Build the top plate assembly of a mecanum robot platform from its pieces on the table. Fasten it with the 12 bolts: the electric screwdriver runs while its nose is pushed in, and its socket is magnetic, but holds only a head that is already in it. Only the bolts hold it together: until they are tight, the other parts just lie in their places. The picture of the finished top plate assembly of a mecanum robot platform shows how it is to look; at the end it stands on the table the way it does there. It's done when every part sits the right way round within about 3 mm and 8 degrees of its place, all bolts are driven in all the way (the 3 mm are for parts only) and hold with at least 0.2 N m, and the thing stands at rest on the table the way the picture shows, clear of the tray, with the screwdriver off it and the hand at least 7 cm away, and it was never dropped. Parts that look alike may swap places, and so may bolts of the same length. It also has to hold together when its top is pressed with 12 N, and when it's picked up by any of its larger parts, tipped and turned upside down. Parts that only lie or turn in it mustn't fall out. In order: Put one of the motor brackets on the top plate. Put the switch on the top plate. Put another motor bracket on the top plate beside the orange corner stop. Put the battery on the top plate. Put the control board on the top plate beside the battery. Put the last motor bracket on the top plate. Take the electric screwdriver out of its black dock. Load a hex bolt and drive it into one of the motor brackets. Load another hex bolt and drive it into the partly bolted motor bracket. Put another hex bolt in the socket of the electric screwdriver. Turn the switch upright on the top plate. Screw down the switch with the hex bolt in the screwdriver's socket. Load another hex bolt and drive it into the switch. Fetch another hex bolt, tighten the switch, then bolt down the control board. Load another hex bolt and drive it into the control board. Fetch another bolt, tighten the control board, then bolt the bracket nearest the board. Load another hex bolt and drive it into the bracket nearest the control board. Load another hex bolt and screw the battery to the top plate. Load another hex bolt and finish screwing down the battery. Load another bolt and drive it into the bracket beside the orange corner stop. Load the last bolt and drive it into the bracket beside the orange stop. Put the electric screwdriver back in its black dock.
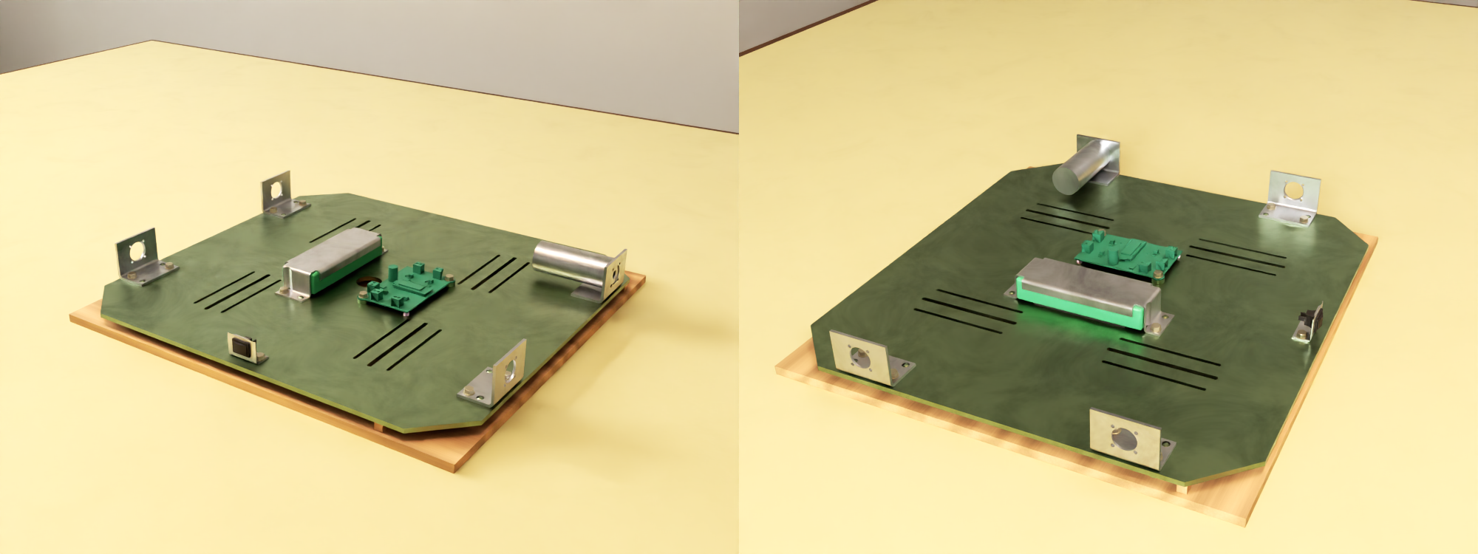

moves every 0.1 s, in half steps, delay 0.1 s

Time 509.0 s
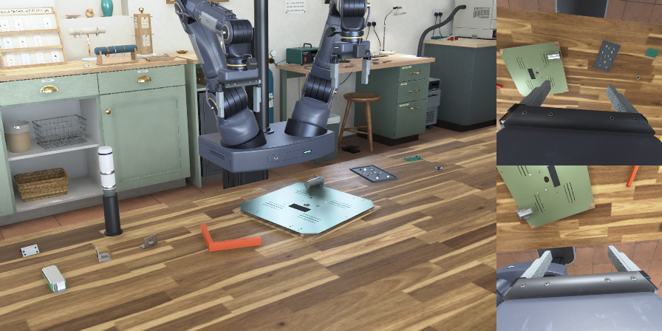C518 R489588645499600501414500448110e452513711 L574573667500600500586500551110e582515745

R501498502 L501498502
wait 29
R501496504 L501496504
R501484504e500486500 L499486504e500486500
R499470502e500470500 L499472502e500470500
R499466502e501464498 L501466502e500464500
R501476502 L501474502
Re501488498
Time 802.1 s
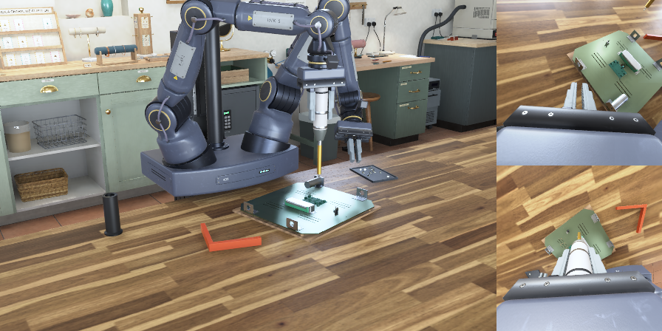C518 R540582590500600500403500477035e466515617 L579630655497571430401487491009e561514681

R456538460 L538512579534482503500e486496487
R459544461 L539512579532484504500
R467548467 L538510575533484506500
R473548476 L536512575533484506500
R479546485 L534516572533484506500
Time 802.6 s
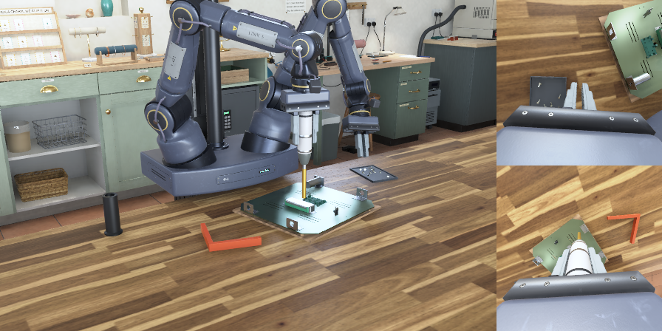C518 R529595579500600501403500477035e460515612 L590633677502590455405488471009e558513678

R487544491 L532520572533482506500
R495538497 L529520569532484504500e526544441
R498530501 L528524565532484504500
R496520501 L524528558532484504500
R496514501 L516536545526486505500
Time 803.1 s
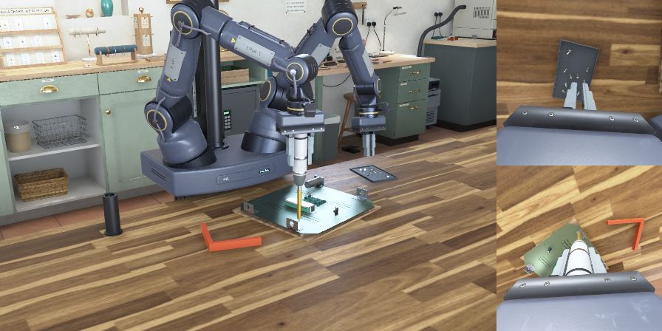C518 R526607576500600500403500477035e462517609 L599639696502599485412495453009e564523664

R498508501 L507542527518490504500
R499502502 L502540516511494501500
R499498502 L500530506
L499514502
L498504501
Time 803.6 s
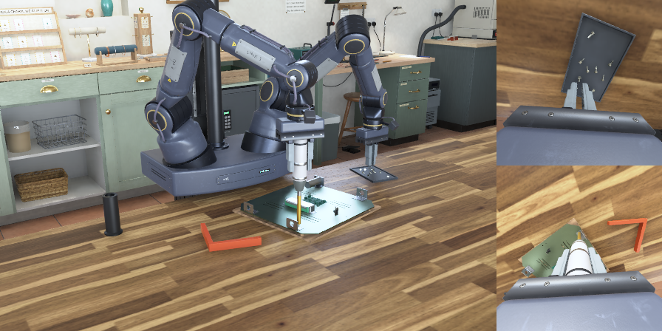C518 R526610576500600500403500477035e462518608 L601649703499600500416500446009e572535657

L498500501
hold
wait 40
R496498499 L498502501
R495500497 L498508501
R495502497 L500512500
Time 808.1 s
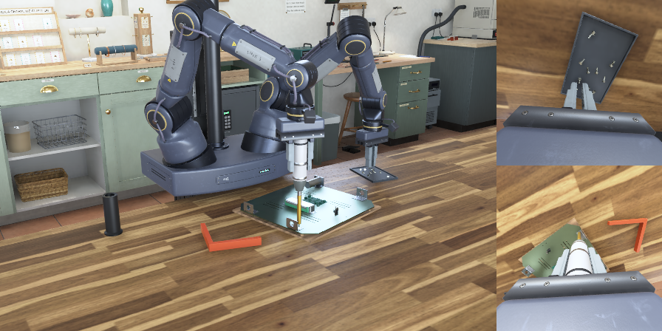C518 R526610576500600500403500477035e462518608 L601650703500600500416500446009e573535657

R496500499 L500510500
R496500499 L498510501
L498512501
R499498502
R501498504
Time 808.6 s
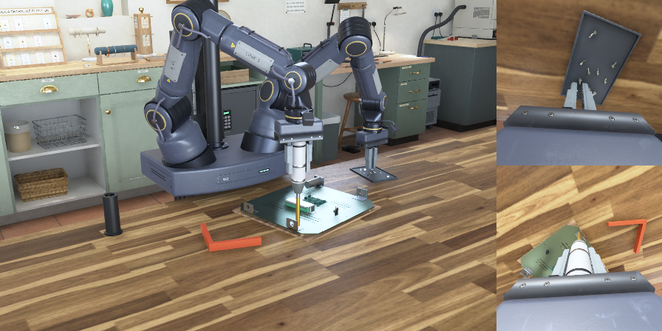C518 R525611575500600501403500477035e462518608 L601652703500600501416500446009e574536658

R501500502
hold
R498500501
hold
R501500502
